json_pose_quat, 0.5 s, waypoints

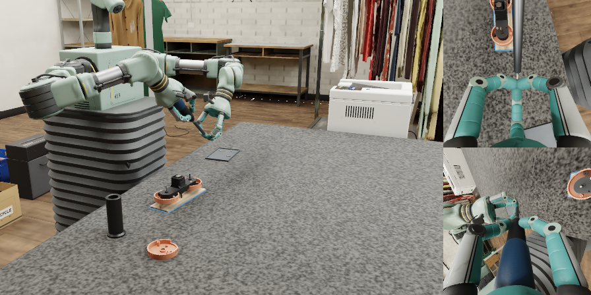R 452 -152 246, 17 70 -69, -70 -41 -59, 21, tips 0 -19 145, 16 3 145, -13 17 145. L 473 -42 135, -12 -56 -82, -93 -23 29, 0, tips 0 7 133, 7 -4 133, -7 -4 133. Base. Camera 1107 -1359 555, -39 87 -30, 92 40 0
{"right": {"position": [0.452, -0.152, 0.246], "rotation": [0.385, -0.837, 0.383, 0.073], "gripper": 0.021, "thumb": [0.000, -0.019, 0.145], "index": [0.016, 0.003, 0.145], "middle": [-0.013, 0.017, 0.145]}, "left": {"position": [0.473, -0.042, 0.135], "rotation": [0.276, 0.774, -0.557, 0.121], "gripper": 0.000, "thumb": [0.000, 0.007, 0.133], "index": [0.007, -0.004, 0.133], "middle": [-0.007, -0.004, 0.133]}, "base": [0.000, 0.000, 0.000]}

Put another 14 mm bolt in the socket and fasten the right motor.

{"right": {"position": [0.447, -0.162, 0.257], "rotation": [0.395, -0.900, 0.183, -0.010], "gripper": 0.006, "thumb": [0.000, 0.005, 0.132], "index": [-0.014, -0.008, 0.125], "middle": [0.011, -0.010, 0.124]}, "left": {"thumb": [0.000, 0.002, 0.130], "index": [0.001, 0.000, 0.129], "middle": [-0.001, -0.001, 0.129]}}
